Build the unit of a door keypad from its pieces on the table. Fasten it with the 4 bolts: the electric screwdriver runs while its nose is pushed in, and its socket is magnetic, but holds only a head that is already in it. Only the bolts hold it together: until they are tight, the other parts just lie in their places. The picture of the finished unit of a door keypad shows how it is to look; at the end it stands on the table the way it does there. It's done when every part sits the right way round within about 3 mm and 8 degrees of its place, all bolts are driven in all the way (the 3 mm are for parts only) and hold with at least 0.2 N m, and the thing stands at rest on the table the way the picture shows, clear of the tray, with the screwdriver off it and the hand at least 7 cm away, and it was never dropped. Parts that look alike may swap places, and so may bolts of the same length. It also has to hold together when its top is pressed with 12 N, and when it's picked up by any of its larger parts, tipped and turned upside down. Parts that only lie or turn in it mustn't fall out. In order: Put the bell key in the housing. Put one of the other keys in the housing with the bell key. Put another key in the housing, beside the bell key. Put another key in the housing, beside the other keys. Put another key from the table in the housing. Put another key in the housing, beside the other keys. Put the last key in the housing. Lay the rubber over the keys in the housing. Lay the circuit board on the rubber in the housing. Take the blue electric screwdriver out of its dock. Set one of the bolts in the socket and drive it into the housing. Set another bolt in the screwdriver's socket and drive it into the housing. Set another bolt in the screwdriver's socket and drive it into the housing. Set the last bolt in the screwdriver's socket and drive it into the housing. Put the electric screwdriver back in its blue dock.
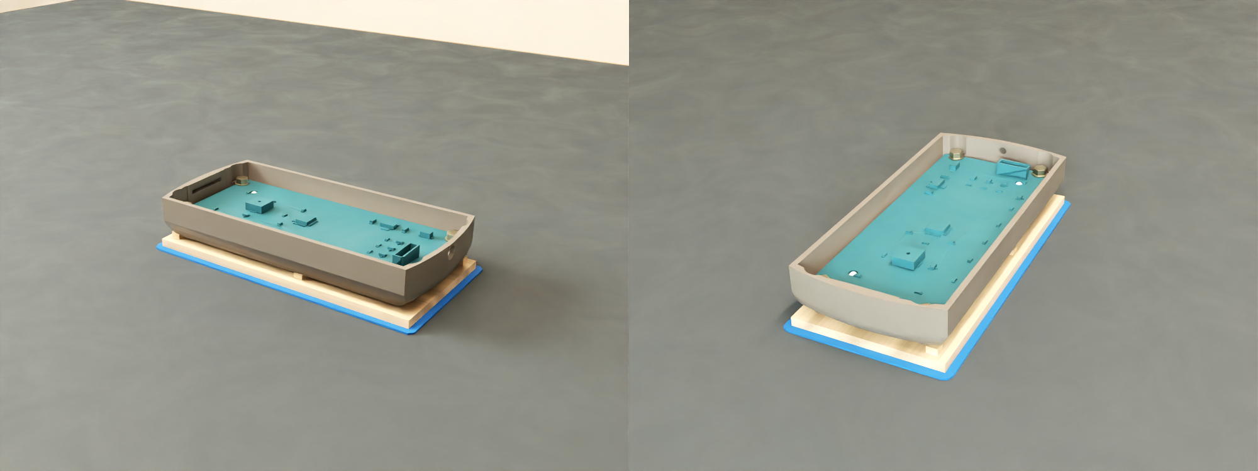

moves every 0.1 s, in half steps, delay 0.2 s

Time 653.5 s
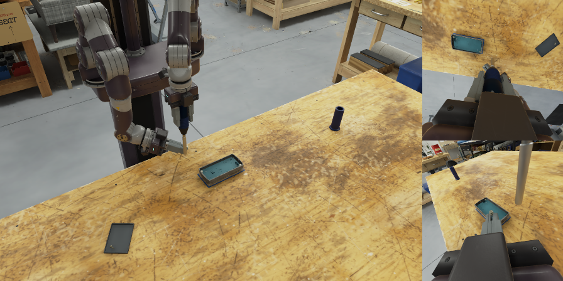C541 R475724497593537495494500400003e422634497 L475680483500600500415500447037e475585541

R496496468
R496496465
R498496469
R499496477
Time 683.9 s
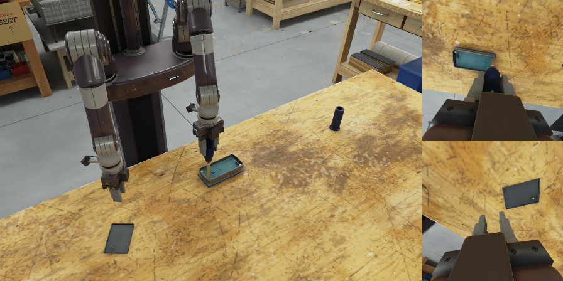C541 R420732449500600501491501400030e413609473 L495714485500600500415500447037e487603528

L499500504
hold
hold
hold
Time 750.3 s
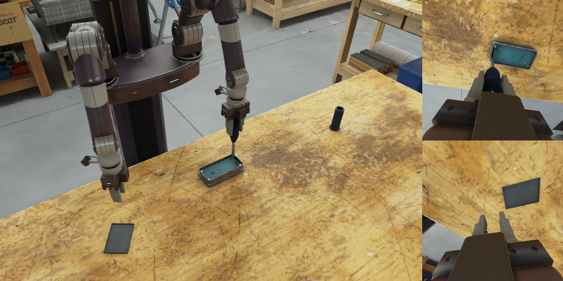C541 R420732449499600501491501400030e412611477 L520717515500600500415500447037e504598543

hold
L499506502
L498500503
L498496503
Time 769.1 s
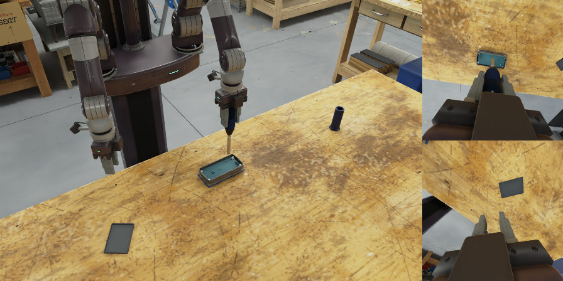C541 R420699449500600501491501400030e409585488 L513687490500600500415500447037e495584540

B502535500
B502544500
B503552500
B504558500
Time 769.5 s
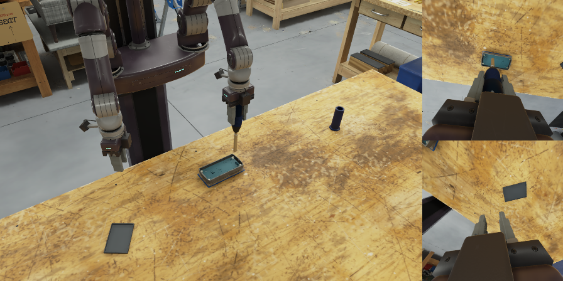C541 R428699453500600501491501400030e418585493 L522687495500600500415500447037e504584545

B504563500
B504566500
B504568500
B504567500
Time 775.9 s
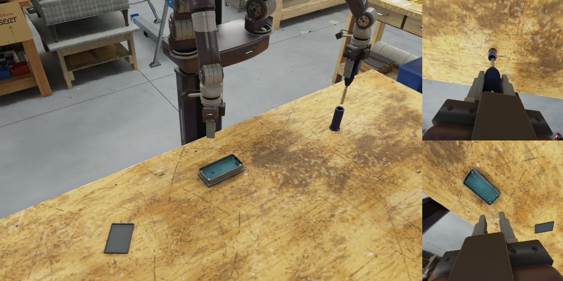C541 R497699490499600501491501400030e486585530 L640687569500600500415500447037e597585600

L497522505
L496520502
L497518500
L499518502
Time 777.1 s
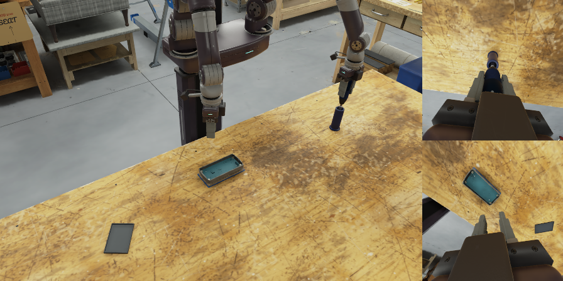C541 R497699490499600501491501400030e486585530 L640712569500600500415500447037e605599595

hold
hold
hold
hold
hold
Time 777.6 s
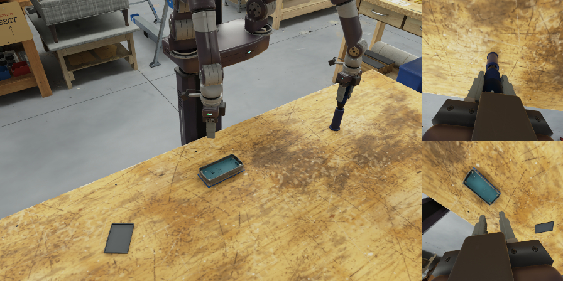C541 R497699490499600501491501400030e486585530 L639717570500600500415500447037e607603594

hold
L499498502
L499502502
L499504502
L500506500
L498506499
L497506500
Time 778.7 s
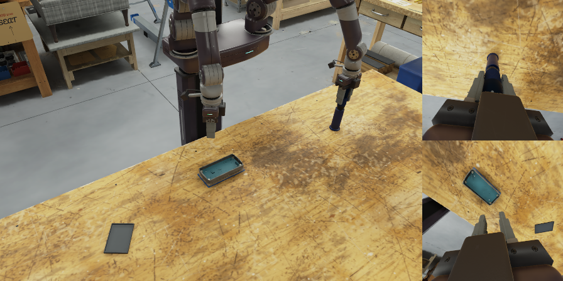C541 R497699490499600501491501400030e486585530 L640720569500600500415500447037e608605593

hold
hold
hold
hold
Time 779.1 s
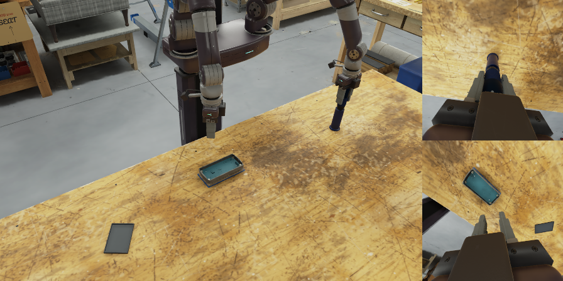C541 R497699490499600501491501400030e486585529 L640720569500600500415500447037e608605593

hold
hold
L499498502500500500523
hold
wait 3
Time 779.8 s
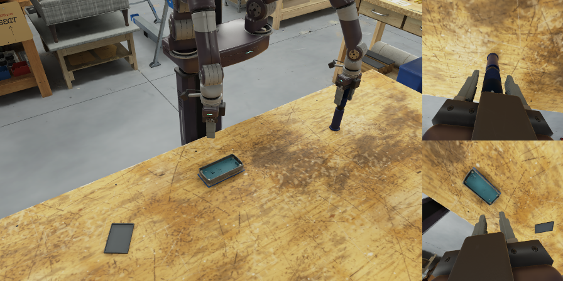C541 R497699490499600501491501400030e486585530 L640720569500600500415500447060e608605593

L499486502
L499468502
L499448502
L498436503
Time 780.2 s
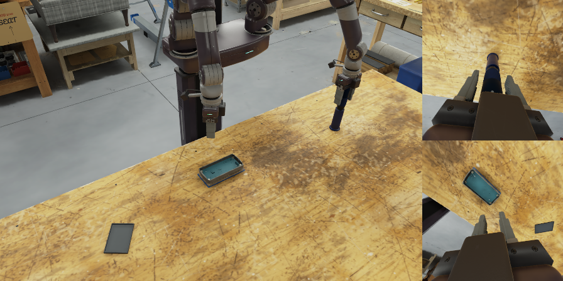C541 R497699490499600501491501400030e486585530 L640719569500600500415500447060e608604593

L499430502
L499430502
L499432502
L499432502
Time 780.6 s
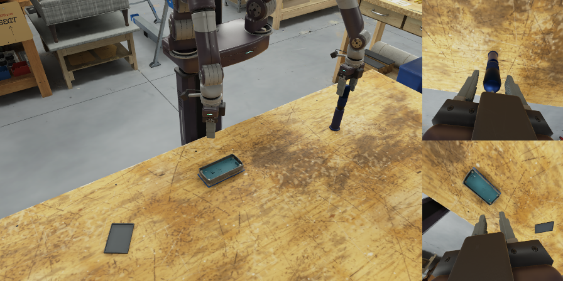C541 R497699490499600501491501400030e486585530 L640707569500600499415500447060e604596596

L499444502
L499458502
L499476502
hold
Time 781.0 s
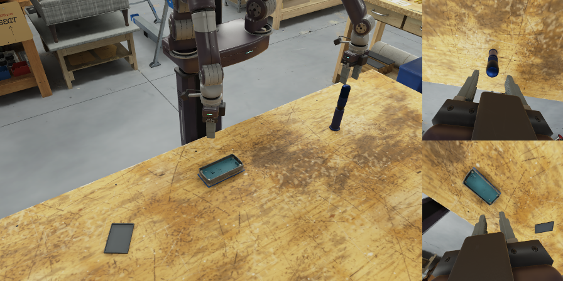C541 R497699490499600501491501400030e486585529 L640693569500600499415500447060e599588600

L499496502
hold
hold
hold
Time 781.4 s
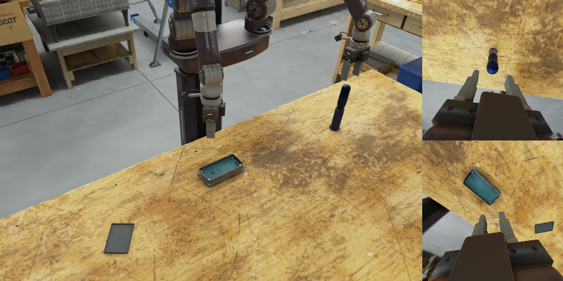C541 R497699490499600501491501400030e486585529 L640690569500600500415500447060e598586600

hold
hold
hold
hold
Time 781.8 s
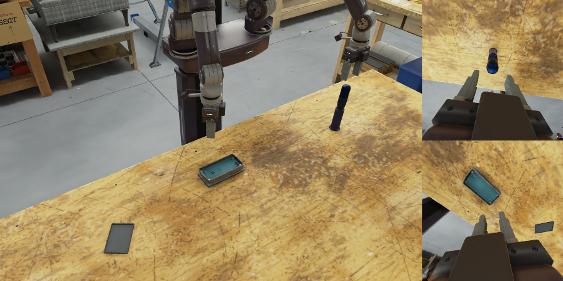C541 R497699490499600501491501400030e486585530 L640690570500600500415500447060e598586600

hold
hold
hold
hold
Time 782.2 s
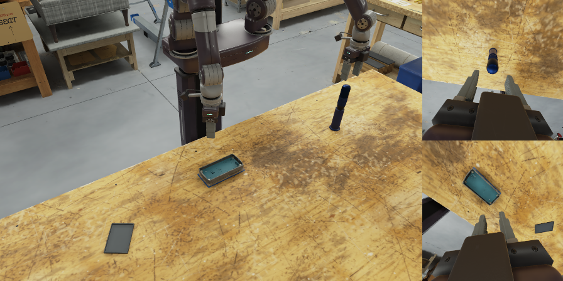C541 R497699490499600501491501400030e486585529 L640690569500600500415500447060e598586600

done
